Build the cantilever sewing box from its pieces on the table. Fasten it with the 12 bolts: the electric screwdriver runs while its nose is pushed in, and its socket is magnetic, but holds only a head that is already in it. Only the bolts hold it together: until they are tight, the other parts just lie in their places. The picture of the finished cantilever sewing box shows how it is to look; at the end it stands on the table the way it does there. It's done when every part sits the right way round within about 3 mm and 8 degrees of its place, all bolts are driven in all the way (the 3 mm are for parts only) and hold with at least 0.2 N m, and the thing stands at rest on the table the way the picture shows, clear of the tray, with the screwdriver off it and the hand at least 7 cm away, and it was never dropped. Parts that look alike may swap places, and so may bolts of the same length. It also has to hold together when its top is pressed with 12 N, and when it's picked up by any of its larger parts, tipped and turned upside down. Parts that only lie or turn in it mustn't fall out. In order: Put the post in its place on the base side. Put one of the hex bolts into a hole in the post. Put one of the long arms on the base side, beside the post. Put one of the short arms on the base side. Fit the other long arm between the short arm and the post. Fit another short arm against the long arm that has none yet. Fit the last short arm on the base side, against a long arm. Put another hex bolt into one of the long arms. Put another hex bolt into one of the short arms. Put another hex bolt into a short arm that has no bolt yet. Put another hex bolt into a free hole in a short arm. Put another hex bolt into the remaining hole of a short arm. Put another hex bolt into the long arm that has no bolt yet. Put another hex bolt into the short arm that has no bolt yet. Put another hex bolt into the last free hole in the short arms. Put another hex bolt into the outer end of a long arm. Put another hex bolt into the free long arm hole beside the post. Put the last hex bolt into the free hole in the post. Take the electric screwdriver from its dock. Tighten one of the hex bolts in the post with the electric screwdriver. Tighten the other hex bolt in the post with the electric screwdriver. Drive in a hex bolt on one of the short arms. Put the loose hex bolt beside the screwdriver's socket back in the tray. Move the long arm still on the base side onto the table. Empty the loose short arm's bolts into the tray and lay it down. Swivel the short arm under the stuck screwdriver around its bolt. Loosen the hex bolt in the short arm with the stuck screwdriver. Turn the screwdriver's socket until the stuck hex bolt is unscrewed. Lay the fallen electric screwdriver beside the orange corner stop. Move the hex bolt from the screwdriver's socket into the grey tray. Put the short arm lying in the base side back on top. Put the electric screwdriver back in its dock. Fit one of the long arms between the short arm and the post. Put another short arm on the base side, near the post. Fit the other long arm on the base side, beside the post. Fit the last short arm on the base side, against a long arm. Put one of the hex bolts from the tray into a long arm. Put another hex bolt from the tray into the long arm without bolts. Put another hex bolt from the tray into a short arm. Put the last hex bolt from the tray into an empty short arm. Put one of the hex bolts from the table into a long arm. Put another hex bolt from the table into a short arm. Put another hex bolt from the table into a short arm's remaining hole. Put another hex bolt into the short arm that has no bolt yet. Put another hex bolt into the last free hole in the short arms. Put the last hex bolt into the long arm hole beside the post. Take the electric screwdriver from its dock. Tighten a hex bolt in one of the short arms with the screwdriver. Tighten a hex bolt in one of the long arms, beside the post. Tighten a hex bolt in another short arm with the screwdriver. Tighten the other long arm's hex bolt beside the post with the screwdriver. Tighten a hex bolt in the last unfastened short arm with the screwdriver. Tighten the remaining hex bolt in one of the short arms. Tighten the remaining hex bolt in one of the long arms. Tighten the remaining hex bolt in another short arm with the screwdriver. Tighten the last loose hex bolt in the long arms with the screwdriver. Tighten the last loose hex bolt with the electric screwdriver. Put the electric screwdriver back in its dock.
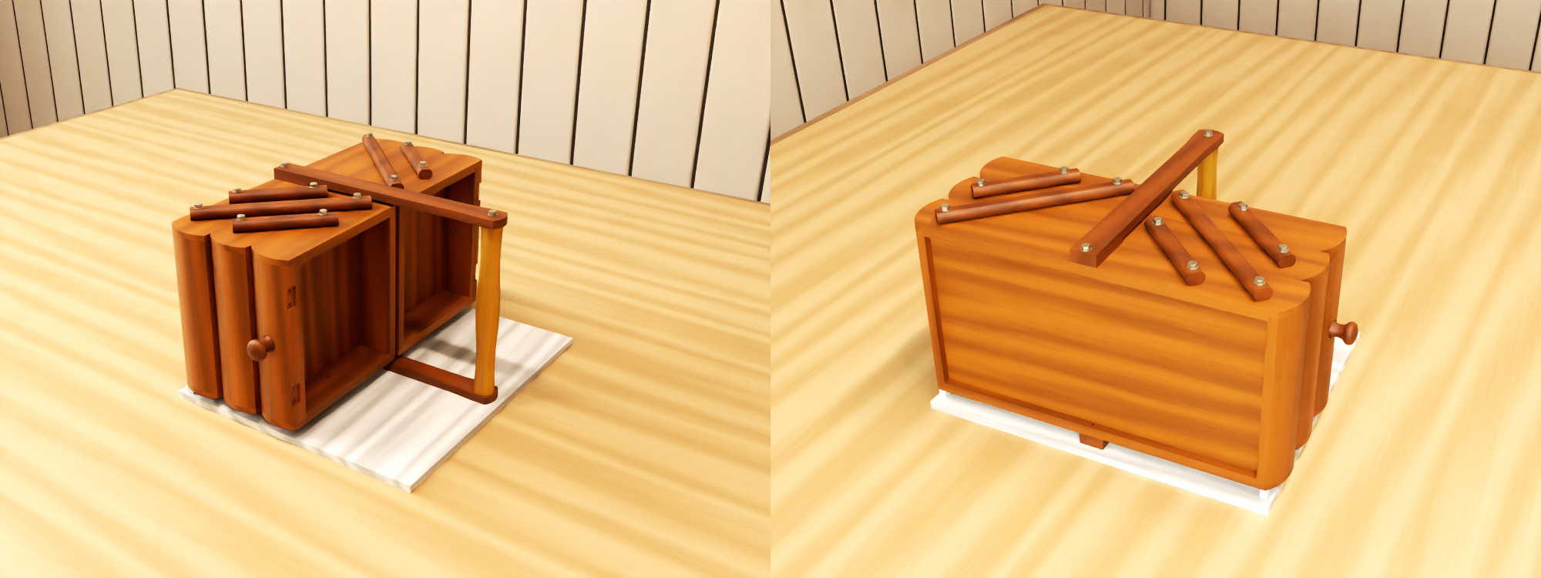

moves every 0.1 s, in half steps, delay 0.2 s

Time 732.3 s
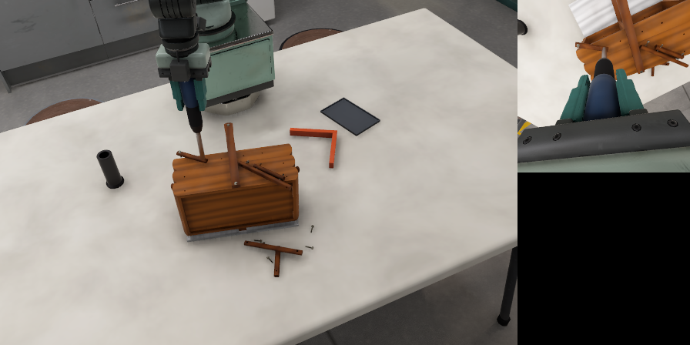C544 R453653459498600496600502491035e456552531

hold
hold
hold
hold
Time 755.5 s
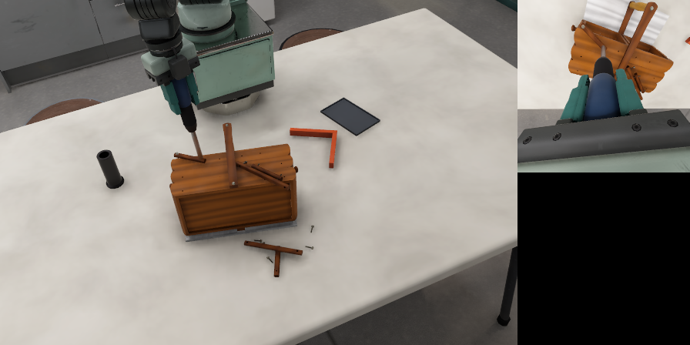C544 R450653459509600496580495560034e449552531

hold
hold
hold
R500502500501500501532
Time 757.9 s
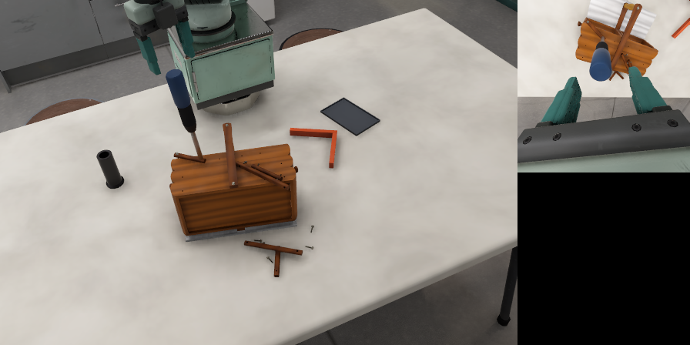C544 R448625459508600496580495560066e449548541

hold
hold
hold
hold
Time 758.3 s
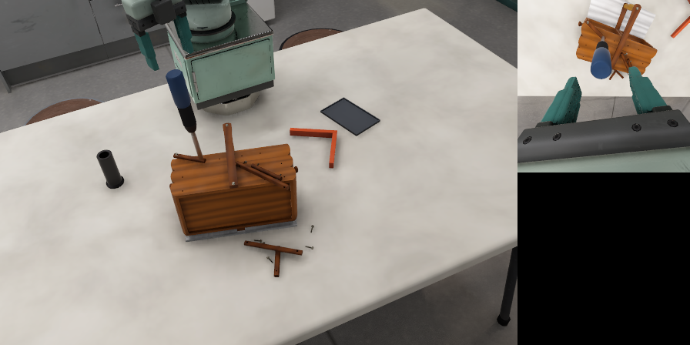C544 R448624459508600497580495560066e449548541

hold
hold
hold
hold
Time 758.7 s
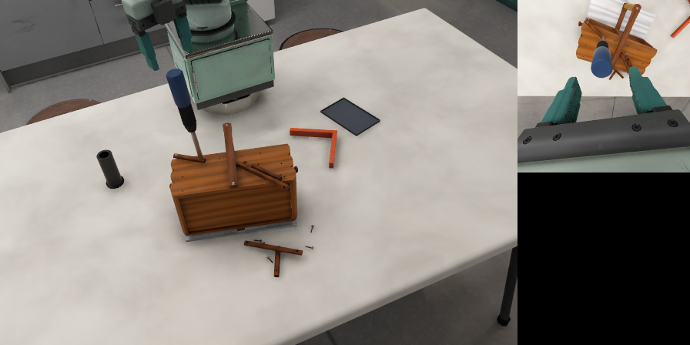C544 R448624459508600497580495560066e449548541

hold
hold
hold
hold
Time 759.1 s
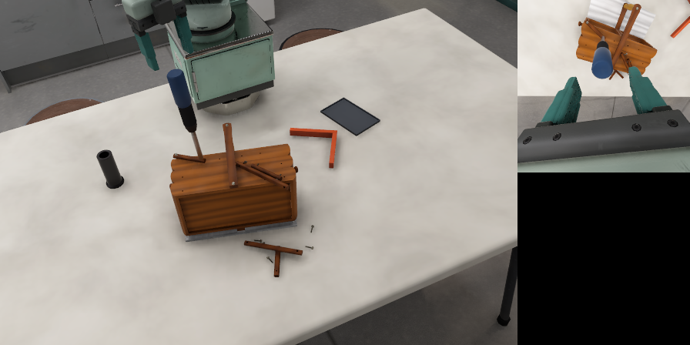C544 R448624459508600497580495560066e449548541

hold
hold
hold
hold
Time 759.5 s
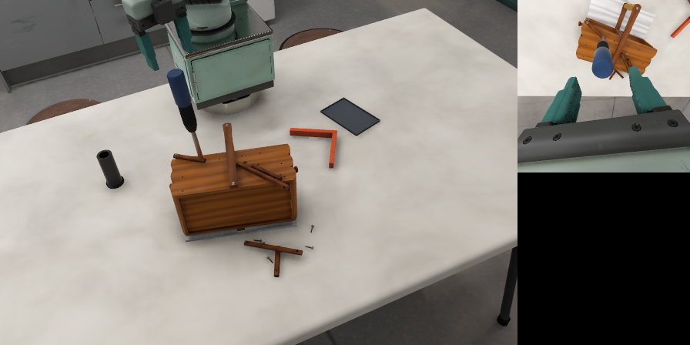C544 R448624459508600497580495560066e449548541

hold
hold
hold
hold
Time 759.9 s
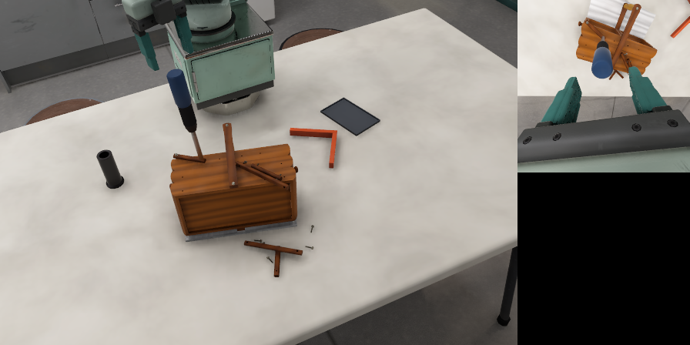C544 R448624459508600497580495560066e449548541

hold
hold
hold
hold
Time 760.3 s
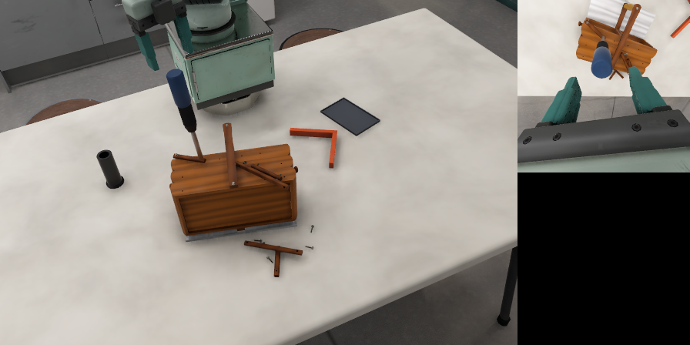C544 R448624459508600497580495560066e449548541

hold
hold
hold
hold
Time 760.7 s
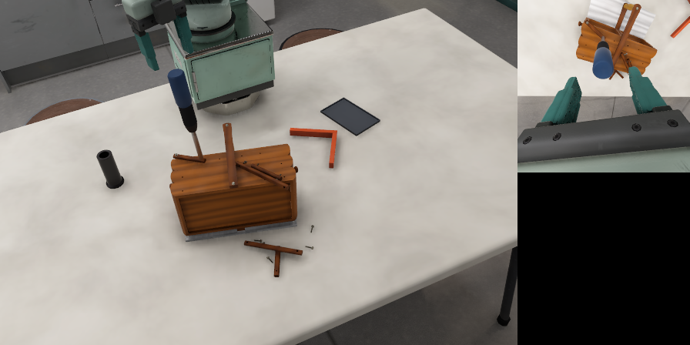C544 R448624459508600497580495560066e449548541

hold
hold
hold
hold
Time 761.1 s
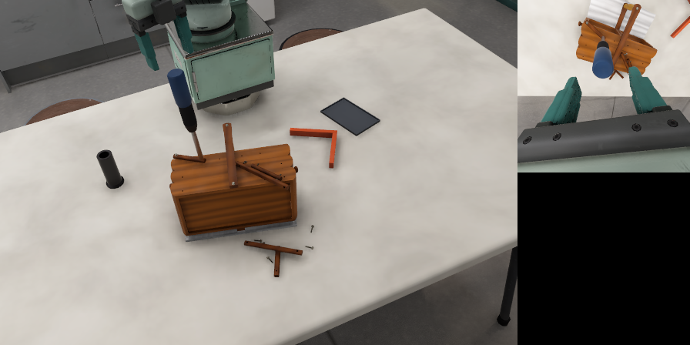C544 R448624459508600497580495560066e449548541

hold
hold
hold
hold
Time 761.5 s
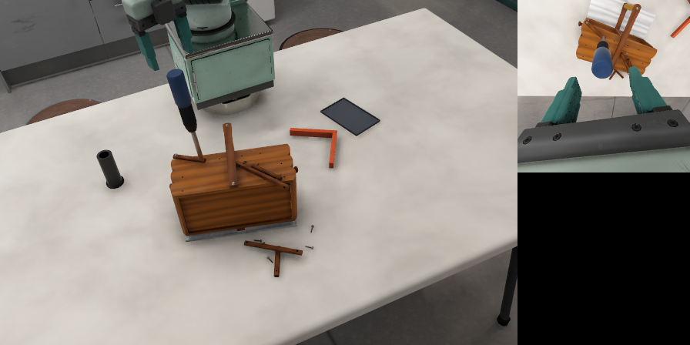C544 R448624459508600497580495560066e449548541

hold
hold
hold
hold
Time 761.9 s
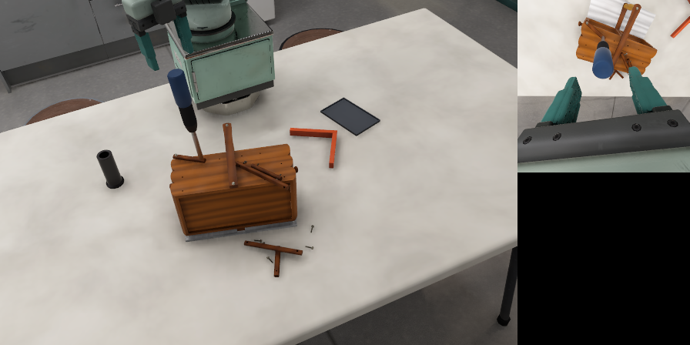C544 R448624459508600497580495560066e449548541

hold
hold
hold
hold
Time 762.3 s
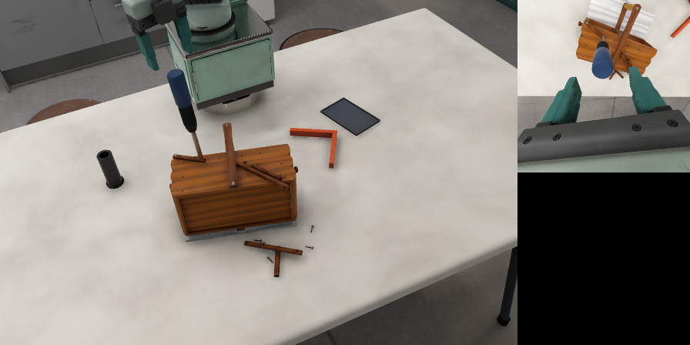C544 R448624459508600497580495560066e449548541

hold
hold
hold
hold
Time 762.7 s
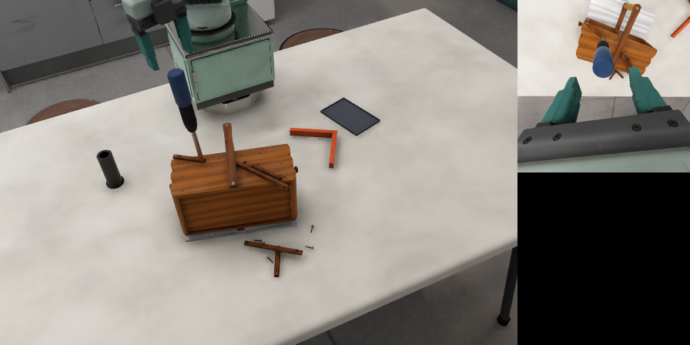C544 R448624459508600497580495560066e449548541

hold
hold
hold
hold
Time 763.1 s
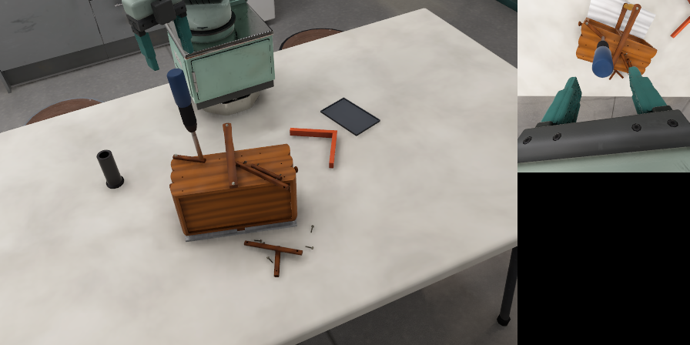C544 R448624459508600497580495560066e449548541

hold
hold
hold
hold
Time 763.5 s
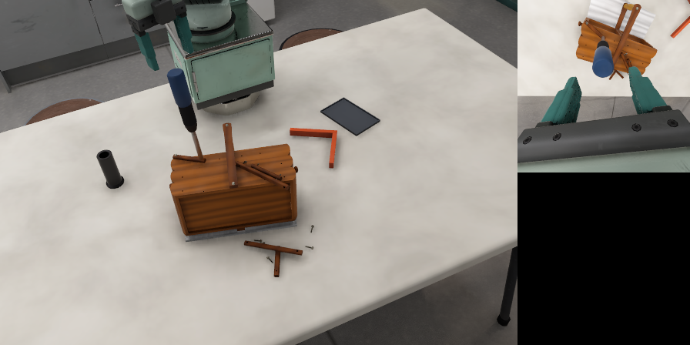C544 R448624459508600497580495560066e449548541

hold
hold
hold
hold
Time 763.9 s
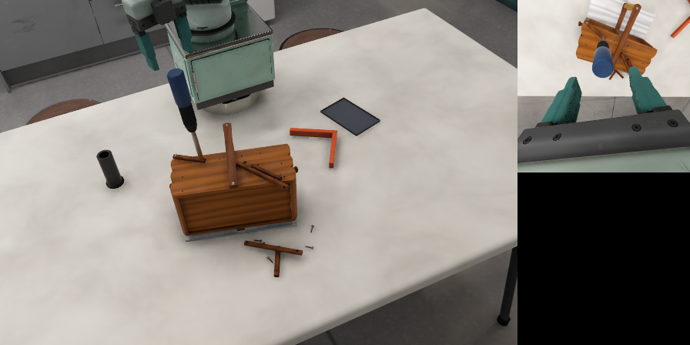C544 R448624459508600497580495560066e449548541

hold
hold
hold
hold
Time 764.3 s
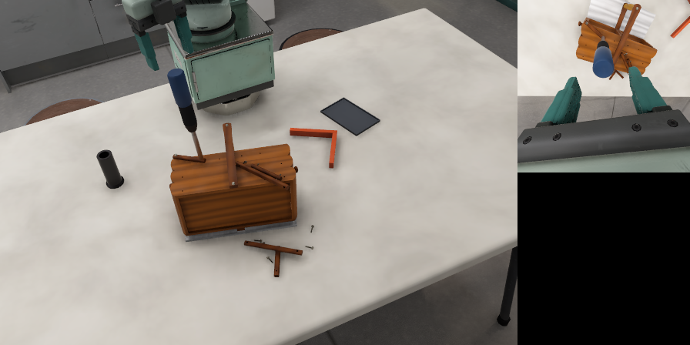C544 R448624459508600497580495560066e449548541

hold
hold
hold
hold
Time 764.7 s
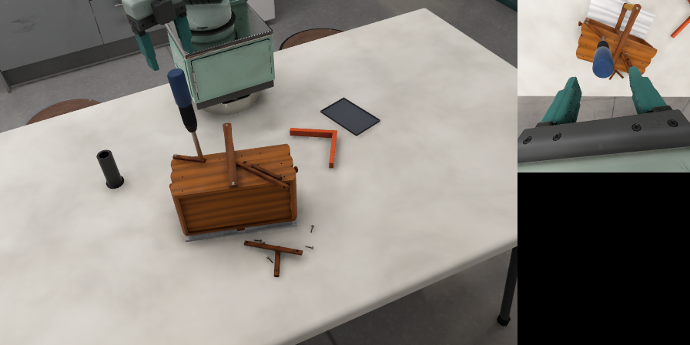C544 R448624459508600497580495560066e449548541

hold
hold
hold
hold
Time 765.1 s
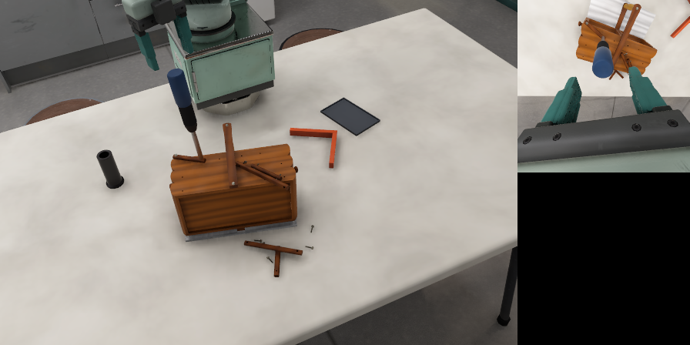C544 R448624459508600497580495560066e449548541

hold
hold
hold
hold
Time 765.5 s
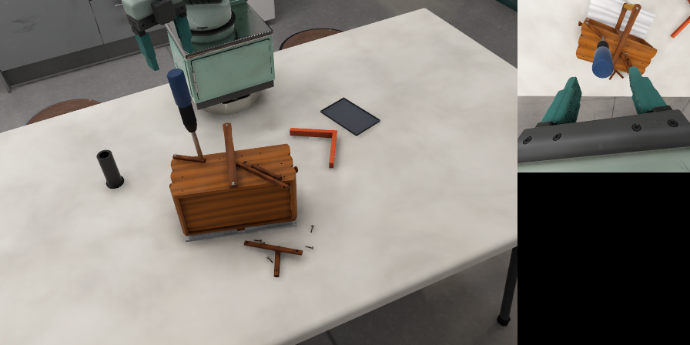C544 R448624459508600497580495560066e449548541

hold
hold
hold
hold
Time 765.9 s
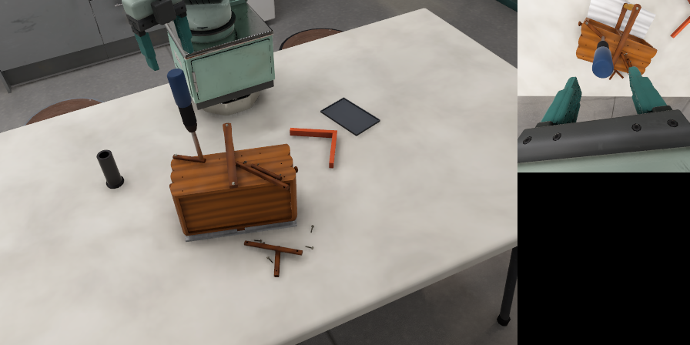C544 R448624459508600497580495560066e449548541

hold
hold
hold
hold
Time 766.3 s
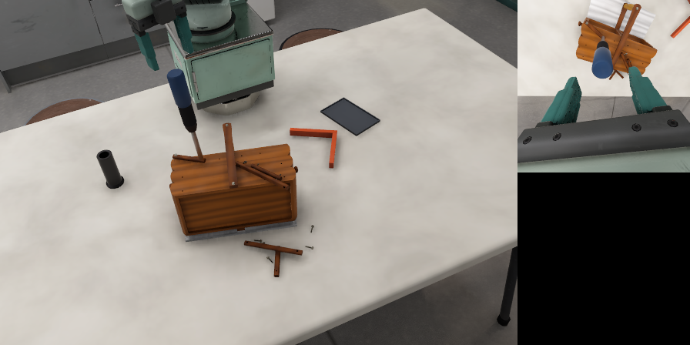C544 R448624459508600497580495560066e449548541

hold
hold
hold
hold
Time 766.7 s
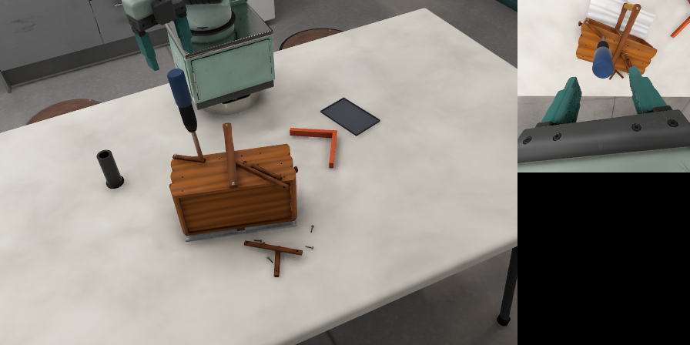C544 R448624459508600497580495560066e449548541

hold
hold
hold
hold
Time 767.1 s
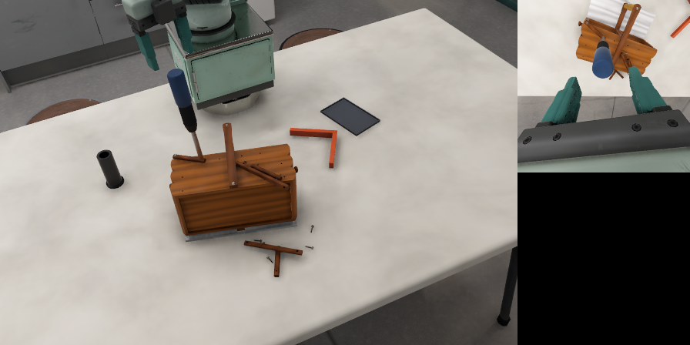C544 R448624459508600497580495560066e449548541

hold
hold
hold
hold
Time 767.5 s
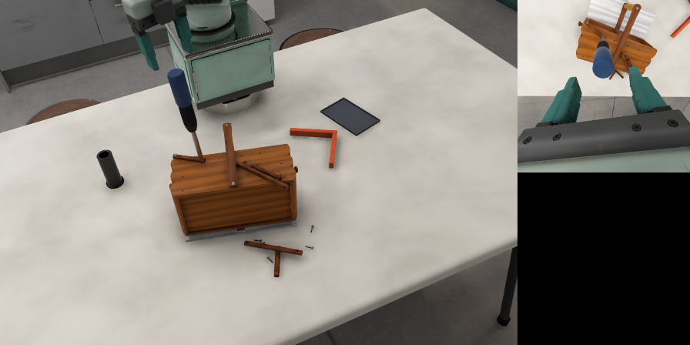C544 R448624459508600497580495560066e449548541

hold
hold
hold
hold
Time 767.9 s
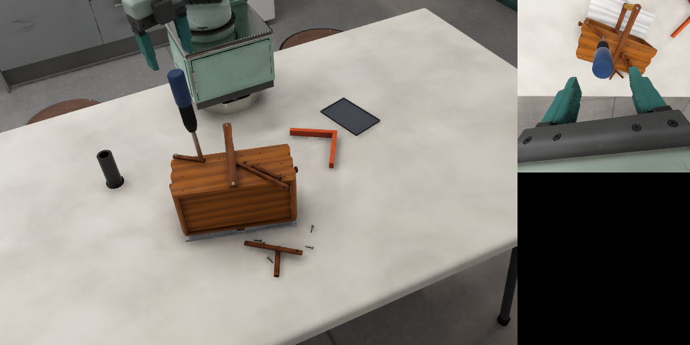C544 R448624459508600497580495560066e449548541

hold
hold
hold
hold
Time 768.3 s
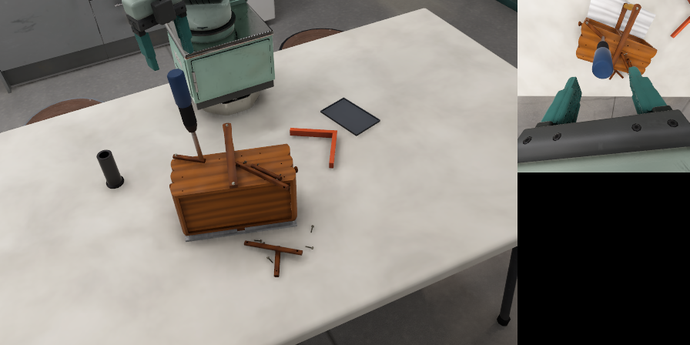C544 R448624459508600497580495560066e449548541

hold
hold
hold
hold
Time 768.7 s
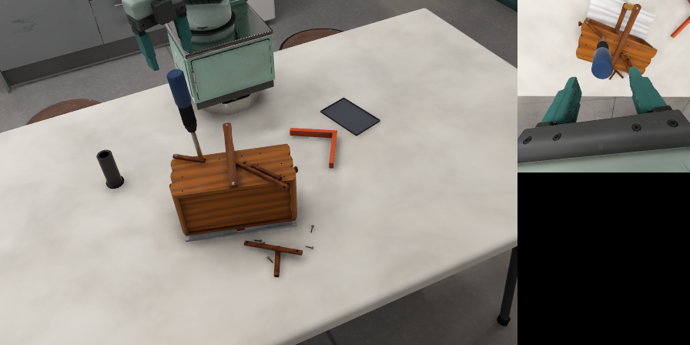C544 R448624459508600497580495560066e449548541

hold
hold
hold
R499498501500498500500
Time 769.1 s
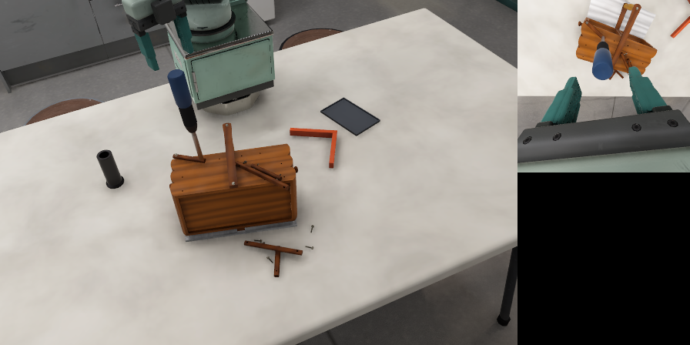C544 R448624459508600497580495560066e449548541

R491494503499490499500
R481490504494480497474
R471498508492470494500
R464510509489464491500
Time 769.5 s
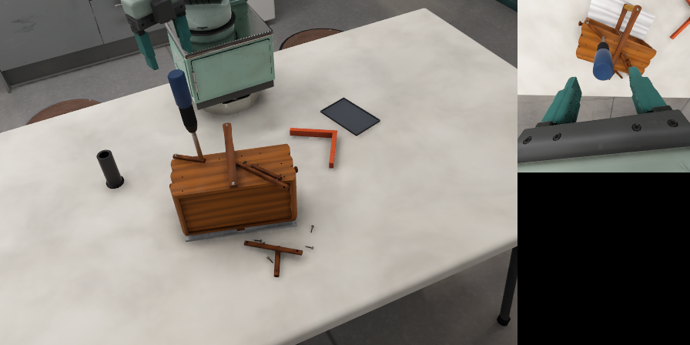C544 R447624459509599496576495564066e448548542

R467524509485466484500
R470530509484470480500
R473538509482474478500
R474544508481476477500
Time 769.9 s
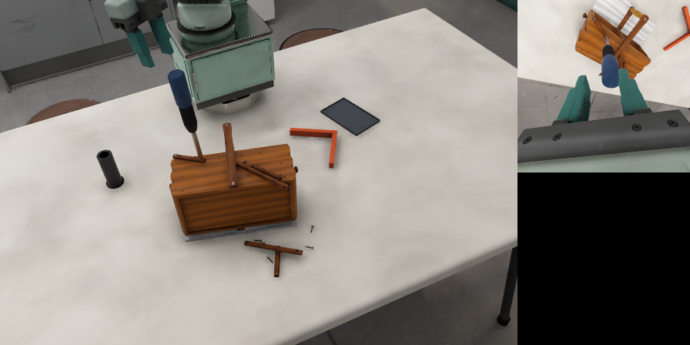C544 R440627461520597490558496582040e444547544

R477552508482480475500
R481556506485484475500
R486560505487486477500
R487560504488490478500
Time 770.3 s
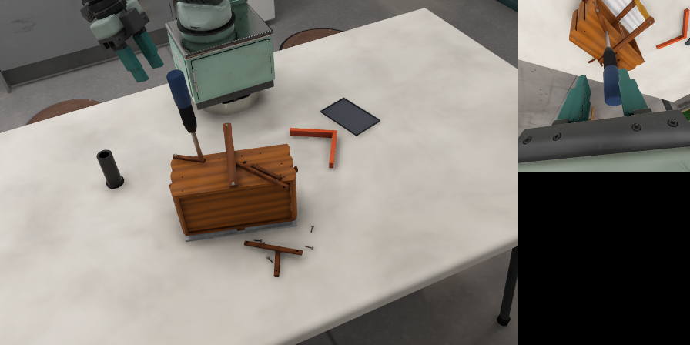C544 R435637463540590483543498590040e438549540

R489562505489492477500
R489562505491494476500
R491560505491494476500
R491560505488494476500
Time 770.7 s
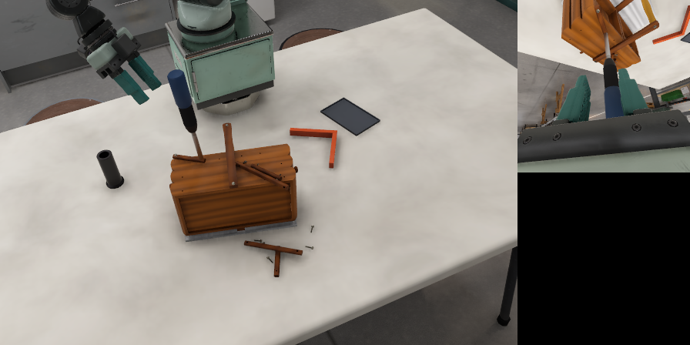C544 R432650464556580479536499593040e428554532

R490562507489494477500
R491560505491496478500
R494562505494498481500
R498564504495498483500
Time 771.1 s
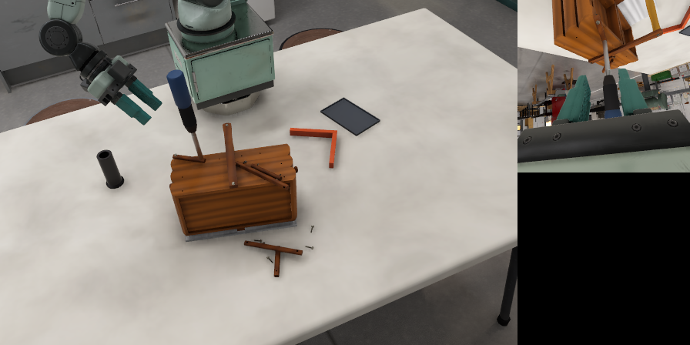C544 R430664465571567476532500595040e415564523

R507560499496498490500
R516552493497498494500
R520538492
R516522493
